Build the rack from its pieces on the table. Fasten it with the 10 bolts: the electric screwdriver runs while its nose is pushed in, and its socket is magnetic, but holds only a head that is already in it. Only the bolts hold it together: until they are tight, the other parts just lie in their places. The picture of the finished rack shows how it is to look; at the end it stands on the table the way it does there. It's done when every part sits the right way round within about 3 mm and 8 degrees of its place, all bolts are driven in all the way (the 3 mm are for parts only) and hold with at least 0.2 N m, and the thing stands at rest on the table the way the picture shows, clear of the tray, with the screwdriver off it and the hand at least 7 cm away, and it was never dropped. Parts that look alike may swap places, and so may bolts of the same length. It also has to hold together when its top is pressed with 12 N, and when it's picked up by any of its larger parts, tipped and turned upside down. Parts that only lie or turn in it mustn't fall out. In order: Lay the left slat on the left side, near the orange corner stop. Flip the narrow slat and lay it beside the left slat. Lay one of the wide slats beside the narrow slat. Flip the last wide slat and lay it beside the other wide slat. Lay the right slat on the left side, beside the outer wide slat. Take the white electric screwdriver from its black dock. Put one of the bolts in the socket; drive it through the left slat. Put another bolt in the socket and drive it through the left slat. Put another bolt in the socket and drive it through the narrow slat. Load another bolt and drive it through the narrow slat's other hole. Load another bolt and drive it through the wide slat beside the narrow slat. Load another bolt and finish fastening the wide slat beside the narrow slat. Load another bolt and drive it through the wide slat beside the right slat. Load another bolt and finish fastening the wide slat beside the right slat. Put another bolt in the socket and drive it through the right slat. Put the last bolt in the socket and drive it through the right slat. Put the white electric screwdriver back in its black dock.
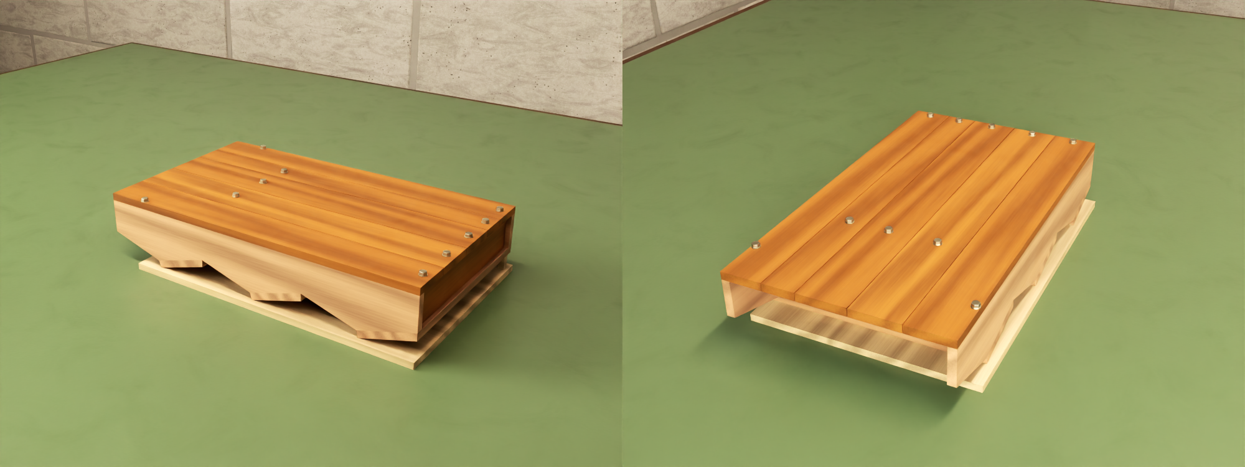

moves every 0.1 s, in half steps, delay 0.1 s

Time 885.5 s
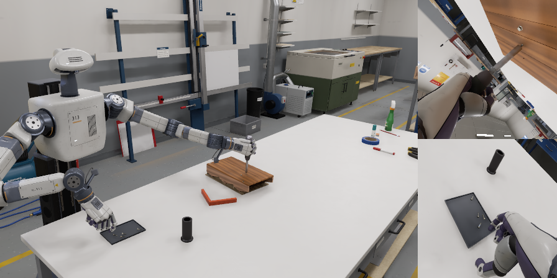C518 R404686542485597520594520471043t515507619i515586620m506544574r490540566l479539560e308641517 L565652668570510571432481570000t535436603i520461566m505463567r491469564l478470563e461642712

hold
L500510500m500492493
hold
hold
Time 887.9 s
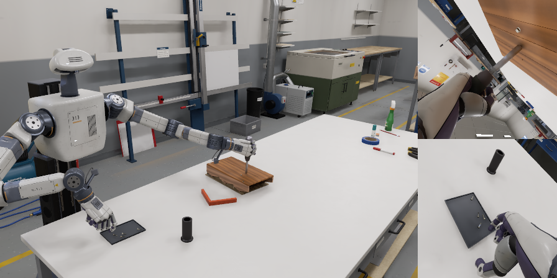C518 R404686542485597520593520471043t515507619i515586620m506544574r490540566l479539560e308641517 L565652668570510571432481570000t535436603i520461566m506463567r491469564l478470563e461643712

hold
hold
L502510499
L500510500
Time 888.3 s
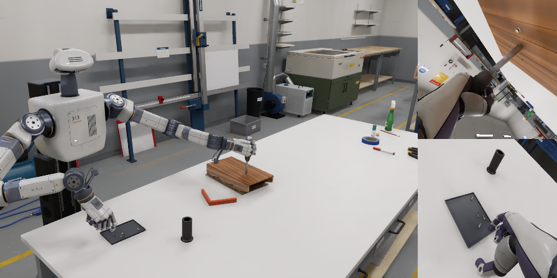C518 R404686542485597520593520471043t515507619i515586620m506544574r490540566l479539560e308641517 L565653668570510571432481570000t535436603i520461566m506463567r491469564l478470563e461643712

hold
hold
L501510498
Ll500489484
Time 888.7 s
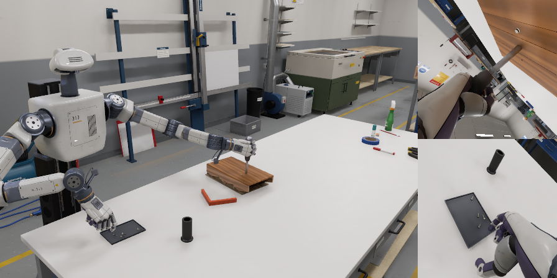C518 R404686542485597520593520471043t515507619i515586620m506544574r490540566l479539560e308641517 L565653668570510571432481570000t535436603i520461566m506463567r491469564l478470563e461643712

hold
hold
hold
hold
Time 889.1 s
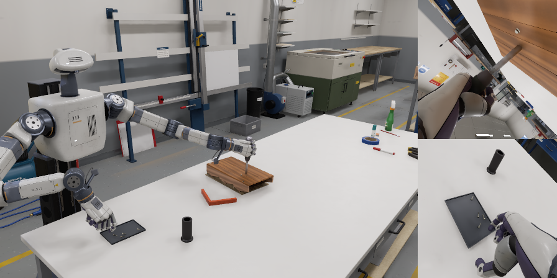C518 R404686542485597520594520471043t515507619i515586620m506544574r490540566l479539560e308641517 L565653668570510571431481570000t535436603i520461566m506463566r491469564l479471563e461643711

hold
hold
Lr498489492
Ll499489485
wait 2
L500506500502496499500
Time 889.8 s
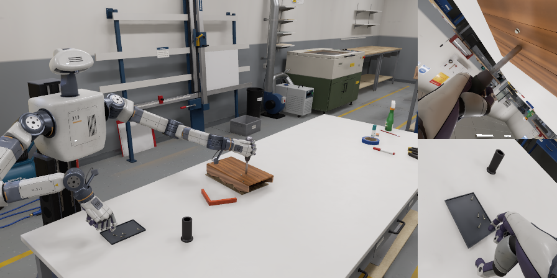C518 R404686542485597520593520471043t515507619i515586620m506544574r490540566l479539560e308641517 L565653668570510571432481570000t535436603i520461566m506463567r491469565l478470563e461643712

L496502501502490499500
L496498501500490500500
L498494501r499490491
L499492498
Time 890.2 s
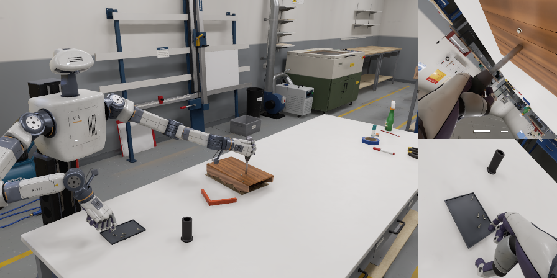C518 R404686542485597520593521471043t515507619i515586620m506544574r490540566l479539560e308641517 L564652669566511574428481567000t535436603i520461566m506463567r491469565l478470563e461643710

L499492498
L499490498
L500488500
L500488500
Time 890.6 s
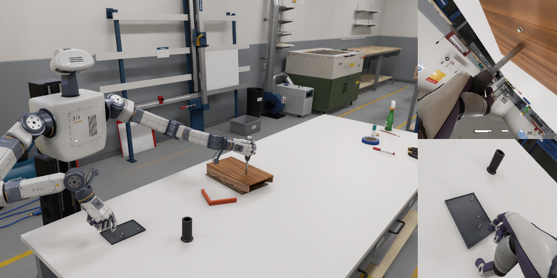C518 R404686542485597520593521471043t515507619i515586620m506544574r490540566l479539560e308641517 L564652668566510574428480567000t535436603i520461566m506463567r491469564l478470563e461643710

hold
hold
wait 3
Li500494492
hold
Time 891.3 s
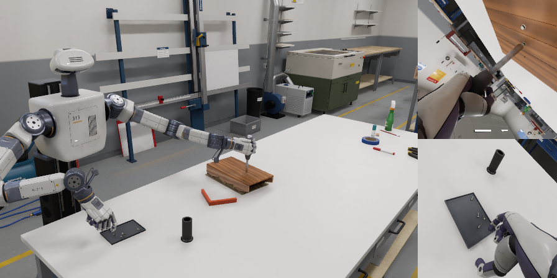C518 R404686542485597520593521471043t515507619i515586620m506544574r490540566l479539560e308641517 L565651668566510574428480567000t535436603i520461566m506463567r491469564l478470563e462643710

hold
hold
Lr498490490
hold
hold
Lm499493493
hold
hold
hold
hold
Lr499490491
hold
hold
Lm500492494
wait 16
Li500494491r499489491
hold
hold
hold
hold
hold
hold
Lr498490491
hold
hold
hold
hold
hold
hold
hold
Li501494492
hold
hold
hold
hold
hold
hold
hold
R501502502 Li500494492
R503504510
R506510521
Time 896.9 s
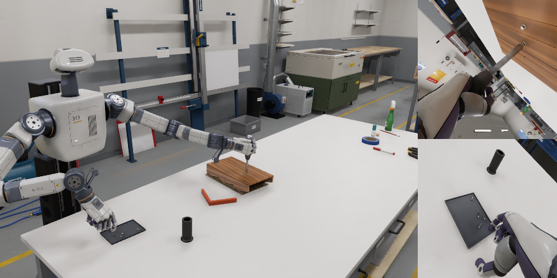C518 R404686542485597520593521471043t515507619i515586620m506544574r490540566l479539560e308641517 L565651668566510574428480567000t535436603i520461566m505463567r491469564l478470563e462643710

R512516534
R514520540500498500500
R510522535
R505520524
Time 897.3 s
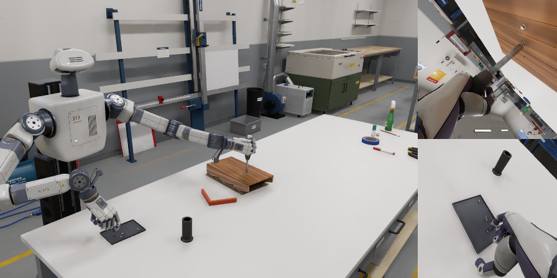C518 R407689548485597519594521472043t515507619i515586620m506544574r490540566l479539560e312645518 L565651668566510574428480567000t535436603i520461566m505463567r491469564l478470563e462643710

R499518511
R498514501
R495510491 Lr499490491
R494504487
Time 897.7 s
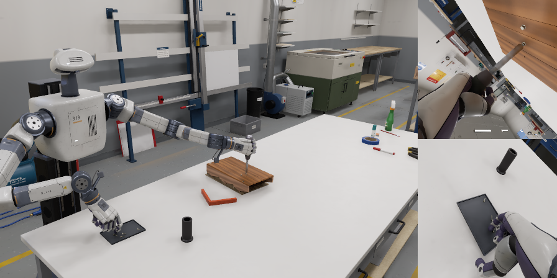C518 R407693550484597519594521472043t515507619i515586620m506544574r490540566l479539560e313647520 L565651668566510574428480567000t535436603i520461566m505463567r491469564l478470563e462643710

R493500483
R492500481
R494500479
R496500480
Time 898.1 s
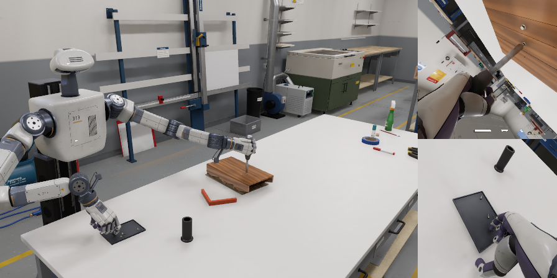C518 R405693547484597519594521472043t515507619i515586620m506544574r490540566l479539560e310646519 L565651668566510574428480567000t535436603i520461566m505463567r491469564l479470563e462643710

R501500481
R503500482
R507500481
R508498483
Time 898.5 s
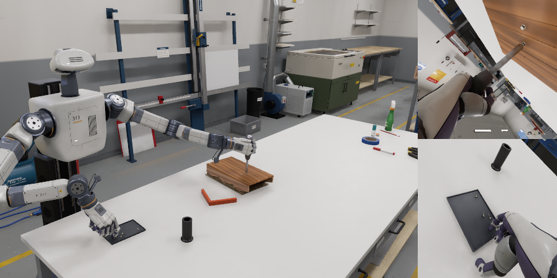C518 R406693543485597519594521472043t515507619i515586620m506544574r490540566l479539560e309645519 L565651668566510574428480567000t535436603i520461566m505463567r491469564l479470563e462643710

R509498487
R504492493
R499484498
R498478499499500498500
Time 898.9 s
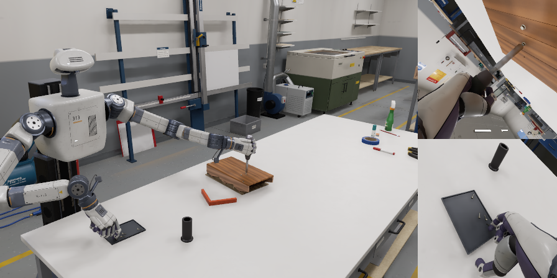C518 R407692541484597519594521472043t515507619i515586620m506544574r490540566l479539560e310645518 L565651668566510574428480567000t535436603i520461566m505463567r491469564l479470563e462643710

R501476498499500496500 Li500494492
R509478495496500493500t501505494i501492488
R514486492495502489500t502512488i501489488
R518496491492502488500t501511489i501490491
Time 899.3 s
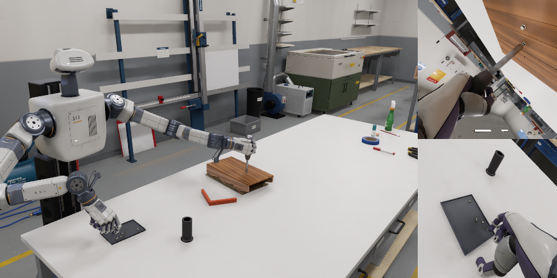C518 R408688540488598518594517471036t515511615i516579612m506544574r490540566l479539560e310643518 L565651668566510574428480567000t535436603i520461566m505463567r491469564l479470563e462643710

R520502490492502486500t501509494i501491498
R522504489491500484500t501507498i502488500
R521504488491502484500t501509499i501488500
R521504488492502486500t501508500i500495500
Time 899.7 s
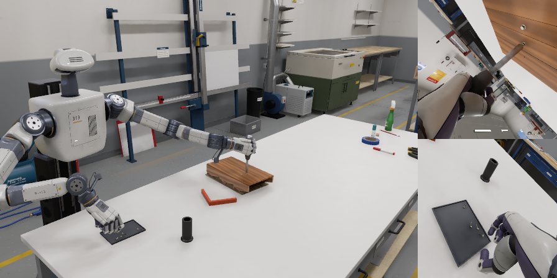C518 R413688538498599512595506470016t517524607i518566608m506544574r490540566l479539560e310644518 L565651668566510574428480567000t535436603i520461566m505463567r491469564l479470563e462643710

R521504488492502486500i501495500
R518506491492502488500t500506500
R512512492495502491500t500501500i500497499
R505518496496500495500t500504497i501491496m500500499r500500498l500500499
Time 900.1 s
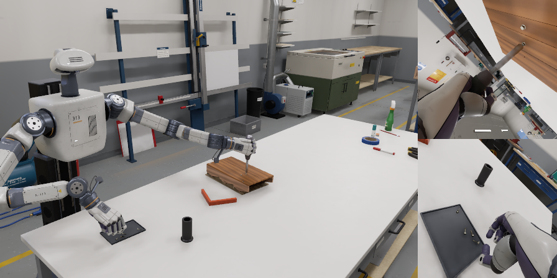C518 R417689535506600507595496468005t517532607i519560608m506544574r490540566l479539560e309646520 L565651668566510574428480567000t535436603i520461566m505463567r491469564l479470563e462643710

R501518498t502511493i503485492m501500497r500500497l500500497
R498512501t503517490i504483489r500500497
R498506501t500496503i499507504m500500502r500500502l500500501
Rt499497504m500500502r500500502
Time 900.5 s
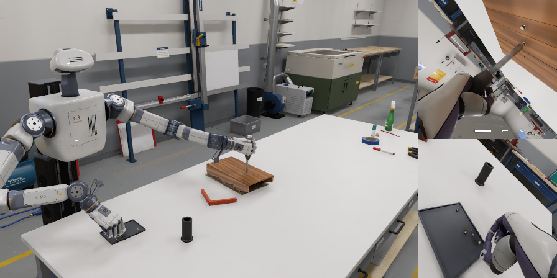C518 R417692535508599506595495469000t518539603i520550603m507544571r490540563l479539557e309648520 L565651668566510574428480567000t535436603i520461566m505463567r491469564l479470563e462643710

Rm500500502r500500502
R500500500i499503501m500500501l500500501
hold
hold
hold
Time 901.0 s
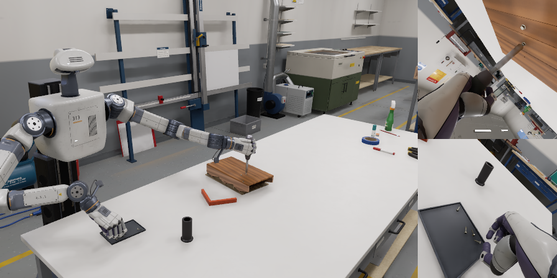C518 R417693535508599506595494469000t517535607i518558608m507543574r490540566l479539560e309648521 L565651668566510574428480567000t535436603i520461566m505463567r491469564l478470563e462643710

hold
hold
hold
hold
Lr498490491
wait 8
Lr499490491
hold
hold
hold
hold
R501504504500498500500
R502508506500494500500 Lm500493493
R502510508502492499500
R502510506502494499500
R502510506500494500500
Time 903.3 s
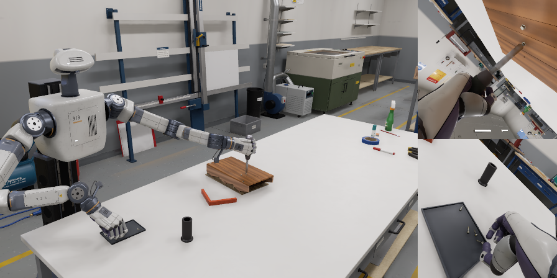C518 R418694536508599507596495473000t517535607i518558608m507543574r490540566l479539560e309648521 L565651668566510574428480567000t535436603i520461566m506463566r491469564l479470563e462643710

R502510508500494500500
R504510507500492500500
R504508505500492500500
R503508503 Lm500492494
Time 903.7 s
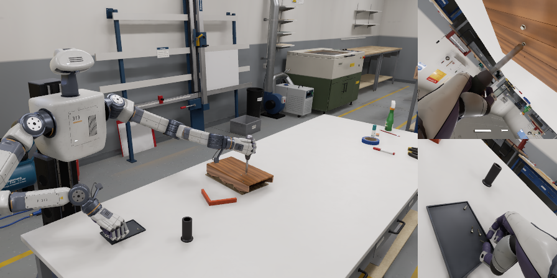C518 R418696538507599507597495477000t517535607i518558608m507543574r490540566l479539560e310649521 L565651668566510574428480567000t535436603i520461566m506463566r491469564l479470563e462643710

R501508504500496500500
R499510504
R499510502
R500508500
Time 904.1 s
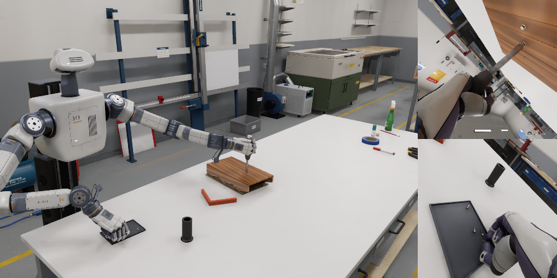C518 R419698538507599507598495479000t517535607i518558608m507543574r490540566l479539560e310649521 L565651668566510574428480567000t535436603i520461566m506463567r491469564l479470563e462643710

R499508498
R498500501i500501501
R498498501
hold
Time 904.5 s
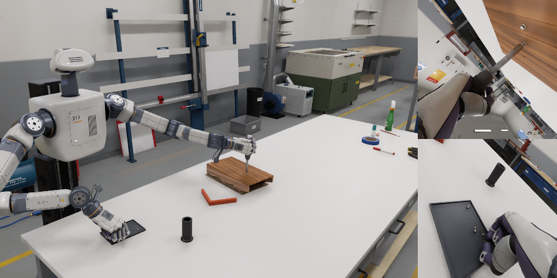C518 R419698538507599507598495479000t517535607i518558607m507543574r490540566l479539560e310649521 L565651668566510574428480567000t535436603i520461566m506463567r491469564l479470563e462643710

hold
hold
Ri499501501
hold
Lm499492494
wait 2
R498504499
R494504500
R492504500
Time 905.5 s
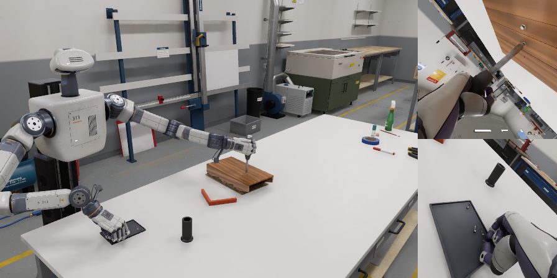C518 R419698538507599507598494479001t517535607i518559608m507543574r490540566l479539560e310649521 L565651668566510574428480567000t535436603i520461566m505463567r491469564l478470563e462643710

R490506501
Rt500502498i500497498m500500499l500500499
Rt501505497i501495497m500500497r500500497l500500497
Rt501506497i501494497l501500497
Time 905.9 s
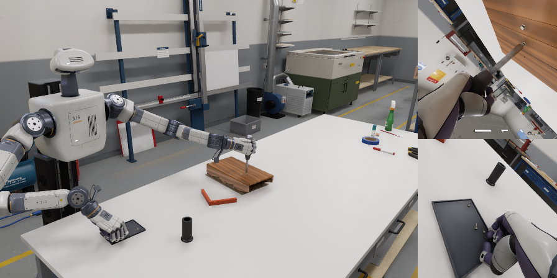C518 R417698538507599507598495479000t518537605i519557607m507543573r490540565l478539558e309649521 L564651668566510574428480567000t535436603i520461566m505463567r491469564l478470563e462643710

R500504500m500500497r500500497
R500498500m500500497r500500497l501501498 Lm500493493
R498504501i500498500m500500497l500500498
R500506500t500502500i500497500m500500497r500500497l500500498
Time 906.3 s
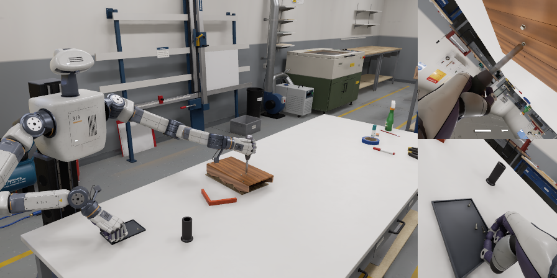C518 R417698538507599507598495479000t518540604i519554606m507544569r490540561l479540555e309649521 L564651668566510574428480567000t535436603i520461566m505463566r491469564l479470563e462643710

Ri500498500m500500497r500501497l500500498
Rt500501500i500499500m500500497l500501498
Rm500501498
Rt499500500i500501500m500501500r500501500l500501500
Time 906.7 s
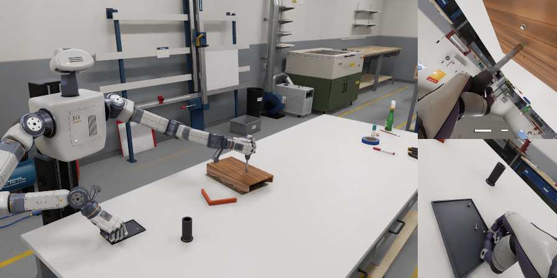C518 R417699538508599507598494479000t518540605i519553606m507544565r490541558l479540553e309649521 L564651668566510574428481567000t535436603i520461566m505463566r491469564l479470563e462643710

Rm500500502r500501502l500500501
Rt500502499i500498500r500501501 Lm500492494
Rt500503499m499500500
Rt501504498i501497499r500501498l500500499
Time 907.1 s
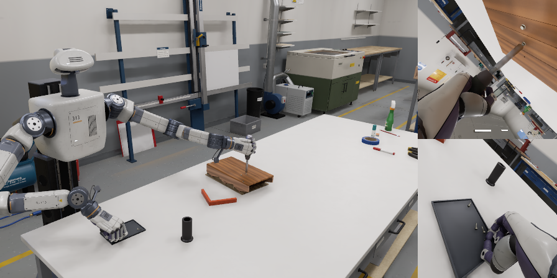C518 R417699538508599507598494479000t518540605i519553606m507544567r490542559l478540554e309649521 L564651668566510574428481567000t535436603i520461566m506463567r491469564l479470563e462643710

Rt501505498i501496498m500501498l500501498
R498506501m500501498r500501498
Rm500500498r499501498
Rm500500498
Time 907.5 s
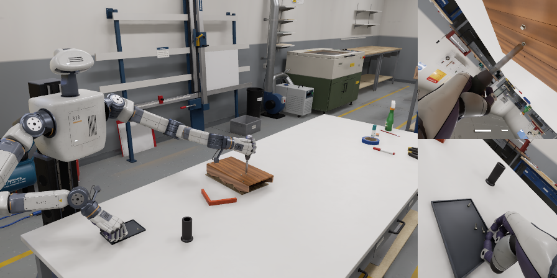C518 R417698538508599507598494479000t518540605i519553607m506545564r490543557l478541552e309649521 L564651668566510574428480567000t535436603i520461566m506463567r491469564l479470563e462643710

Rl500500499e497530520
Rr500500499 Lm499492494
hold
Li500494491
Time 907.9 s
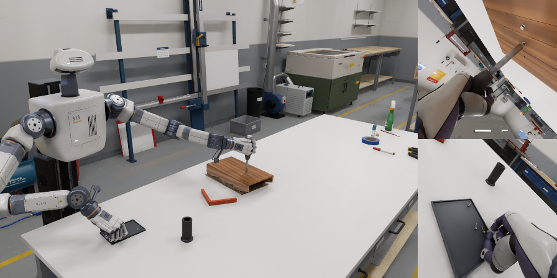C518 R417698538508599507598494479000t518541605i519553607m506545563r490543556l478541551e308653524 L564651668566510574428480567000t535436603i520461566m505463567r491469564l478470563e462643710

hold
R498504501t500504499i500497499 L499494498
R498502501t500503499 L499490498
R498494501i500498499 L498482499
R500486500m500500501r500500501l501500501 L496474499
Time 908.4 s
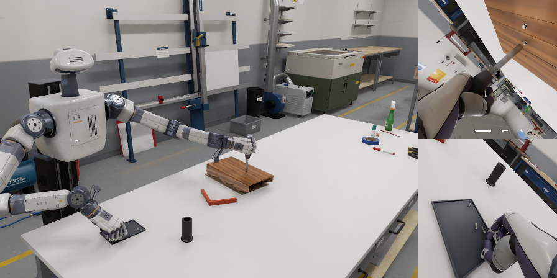C518 R417698538507599507598494479000t518541606i519554607m506545563r490543556l478541551e308653524 L564650668566510574428480567000t535436603i520461566m505463567r491469564l478470563e462642710

R500470500t501502499 L491464490498504501500
R501454502500498500500 L484460482498508501500
R505438503498492501500m500500501r500499501 L472460469498512501500
R507428502494484502500m500500502l500500501 L461462459496514501500
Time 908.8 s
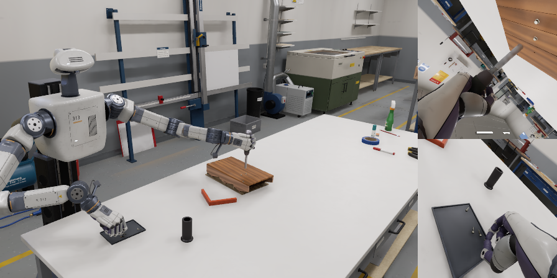C518 R417692539507599507598495480000t518541606i519554607m506545564r490543557l478541552e309651522 L562643666569510572431481569000t535436603i520461566m505463567r491469564l478470563e462641711

R512418505492476502500 L452460449496518501500
R513414509490470501500r500500501 L449458448496520501500m500493493
R516410512490464501500 L449456446496522501500
R516412512487462500500l501499501 L449458446496522501500
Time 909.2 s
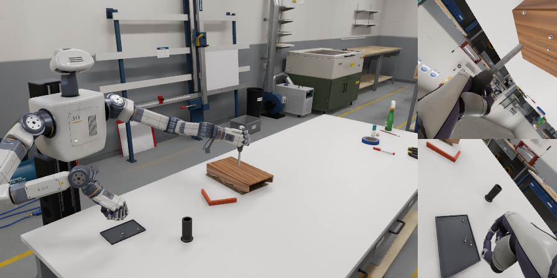C518 R420676540505600502600495497000t518541606i519554607m506545565r490542558l478541553e313646519 L554635656577511562440482578000t535436603i520461566m505463566r491469564l478470563e462640713

R518422511487462500500 L448458442496522501500
R517436510485462498500 L447458440497522503500
R515452510482464497500i500498499 L450458442497522503500e508486493
R514466513480466495500 L450456444497522503500m500492494
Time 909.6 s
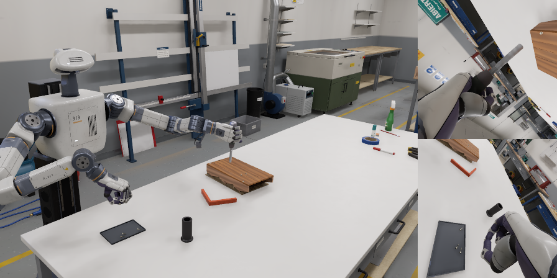C518 R423662541506600494597495523000t518541606i519554607m506545565r490542559l479540553e321641515 L544628644586513550453483586000t535436603i520461566m505463566r491469564l479470563e462638713

R512478513479468494500 L451456446496520501500i501494492
R512486513477468492500m500499501 L450454444496522501500
R514490513478468490500 L450456444497522503500
R514490513478468488500 L448456444497522503500
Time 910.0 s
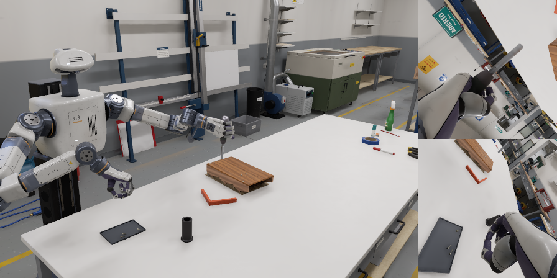C518 R426657544514597481589496545000t518541606i519554607m506544566r490542559l479540553e326639514 L534619632592514536466484593000t535436603i521461566m506463567r491469564l479470563e464636711

R514490513480468487500 L449458446497522503500i500494492
R512490513479468485500 L451460446497522503500r498490490
R512490511479470485500 L453460445497522503500
R510490512481470485500 L450464442497522503500
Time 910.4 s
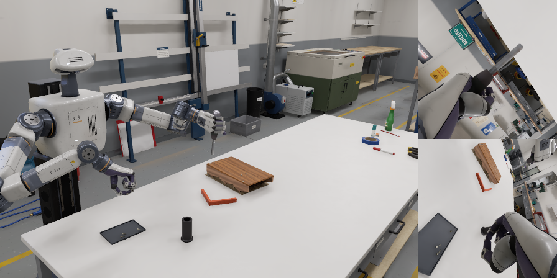C518 R429655546527592472577496564000t518541606i519554607m506544566r490542559l479540553e328639514 L525611621596516522480485597000t535436603i520461566m506463567r491469564l479470563e466634706

R510490512482468482500 L449468440496522501500r498490491
R509490510484468482500 L447476438496522501500
R511490509484468482500 L445482439499524502500
R513490509484468480500 L442488438499526502500
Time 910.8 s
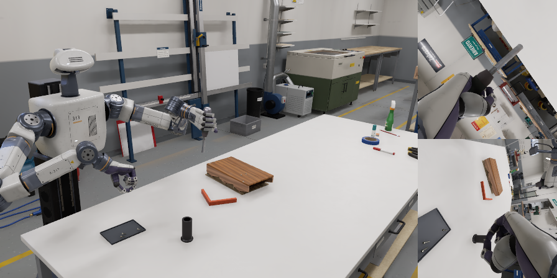C518 R432653548544584469562497579000t518541606i519554607m506544566r490542559l479540553e327639514 L515606608598517507495488599000t535436603i520461566m506463567r490469564l478470563e468633699

R513492509486468479500 L442492438497524503500
R511492509488468479500 L444496437496524501500
R511490509489468478500 L444496437496524501500r499490491
R510490507489468478500 L445496439497526503500m499492494
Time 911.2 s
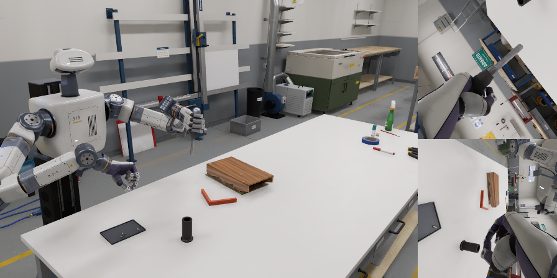C518 R435651550562574473542498591000t518541606i519554607m506544566r490542559l479540553e325639514 L504604595598517490512489599000t535436603i520461566m506463567r490469564l478470563e469633692

R510490507491468476500 L442492438497526503500
R512492507493468475500 L443492440497524503500
R512490507495468474500 L444492437497524503500
R512490507495468476500 L447492438497526503500
